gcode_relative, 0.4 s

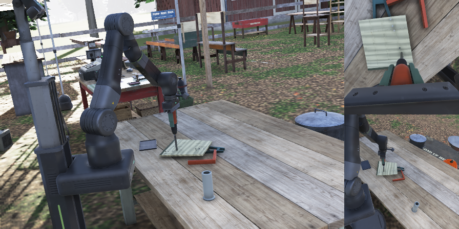R 366 301 174, 0 0 -100, -36 -93 -1, 36. Base. Camera 412 -1543 740, -3 96 -27, 99 -1 -11

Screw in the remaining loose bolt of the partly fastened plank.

G91 G1 X1.0 Y-0.1 Z-1.0 A0.0 B0.0 C0.0 S0.0
